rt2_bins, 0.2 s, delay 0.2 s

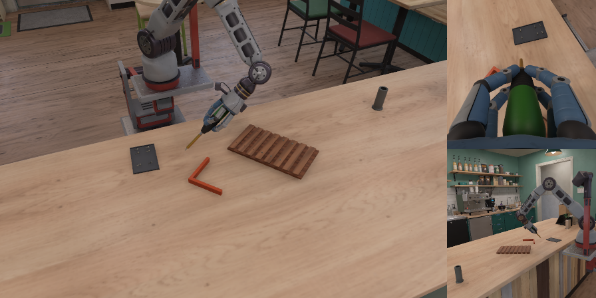R 788 59 152, -8 -70 -71, -96 24 -14, 6, tips 20 -10 145, 18 13 146, -18 13 145, -18 -11 145. Base. Camera 1757 -284 928, -70 28 -66, 38 93 0

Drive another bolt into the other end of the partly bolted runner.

0 130 155 136 152 117 114 255 128 128 128 128 128 128 128 128 128 128 128 128 128 128 128
